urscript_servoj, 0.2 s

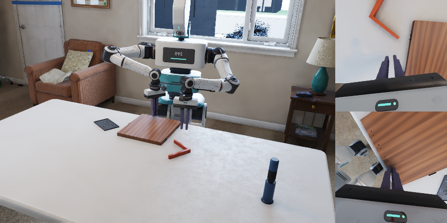R joints 95 32 -112 125 -98 72 49, 319 -108 40, -1 -1 -100, 70 -71 0, 6. L joints 68 21 -65 80 -113 101 53, 522 115 70, 0 -1 -100, 2 -100 1, 16. Torso joints 317. Base. Camera 2025 326 767, -91 -19 -37, -21 98 3
servoj([1.6524, 0.5555, -1.9595, 2.1890, -1.7042, 1.2632, 0.8611]) # right
rq_move(243) # right
servoj([1.1789, 0.3746, -1.1356, 1.4026, -1.9804, 1.7706, 0.9289]) # left
rq_move(223) # left
set_torso([0.317])
set_base([0.000, 0.000, 0.0000])

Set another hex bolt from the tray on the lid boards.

servoj([1.6389, 0.4637, -1.9506, 2.0552, -1.5699, 1.3361, 0.7886]) # right
rq_move(255) # right
servoj([1.1796, 0.3744, -1.1350, 1.4016, -1.9796, 1.7709, 0.9283]) # left
set_base([0.000, 0.000, -0.0003])
